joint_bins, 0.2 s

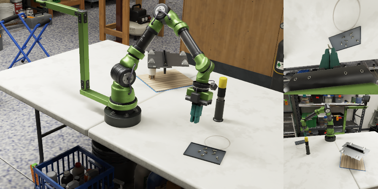R joints 17 34 -73 116 8 63 56, 45 -353 875, -21 -3 -98, 9 -100 1, 6. Camera -1131 -1054 1618, 69 58 -43, 65 -76 3

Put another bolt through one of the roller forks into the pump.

84 122 108 135 113 135 146 0
